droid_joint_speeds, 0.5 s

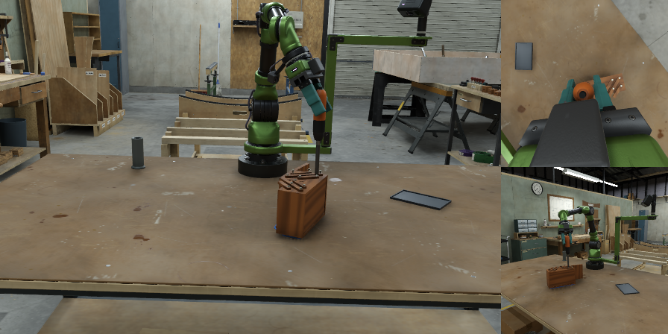R joints -6 13 -2 89 11 73 -90, 461 131 292, 27 47 -84, 89 -46 2, 34. Camera 1688 -30 473, -97 -1 -26, -1 100 3

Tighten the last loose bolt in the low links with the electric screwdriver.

[0.00, 0.00, 0.00, 0.01, 0.01, -0.01, -0.01, 1.00]
